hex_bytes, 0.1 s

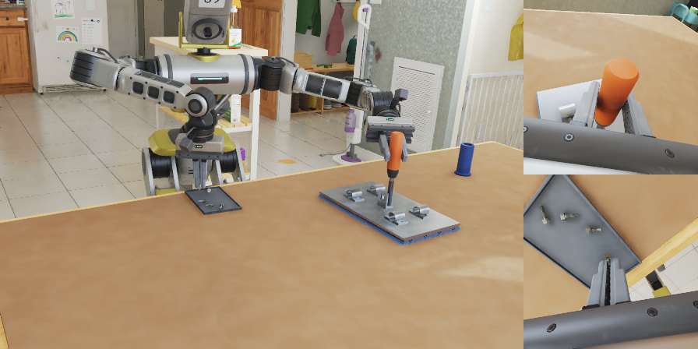R -131 487 1282, 0 100 9, -100 0 4, 3. L 329 376 1221, 1 39 -92, -100 0 -1, 30. Base. Camera 1285, 2 34 94, 100 -4 0

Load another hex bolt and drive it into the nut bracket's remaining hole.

800800800800800800FEE7FC800804800800800D23800800800
